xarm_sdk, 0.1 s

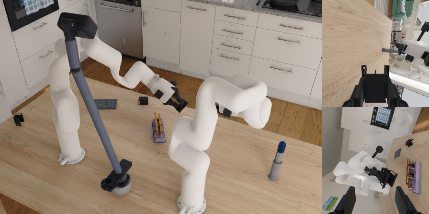R 470 -241 270, 0 100 0, 26 0 -97, 70. L 437 -81 225, 0 -86 -51, 2 -51 86, 37. Camera -847 -647 1240, 71 37 -60, 46 -89 0
right.set_servo_cartesian([470.0, -241.2, 269.5, -90.0, -14.9, 0.0])
right.set_gripper_position(666)
left.set_servo_cartesian([436.9, -81.0, 224.7, 120.8, 1.3, 0.5])
left.set_gripper_position(351)

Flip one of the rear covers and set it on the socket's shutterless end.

right.set_servo_cartesian([470.0, -241.5, 269.7, -90.0, -14.9, 0.0])
left.set_servo_cartesian([421.0, -63.1, 205.3, 136.6, 6.2, 6.7])
left.set_gripper_position(264)
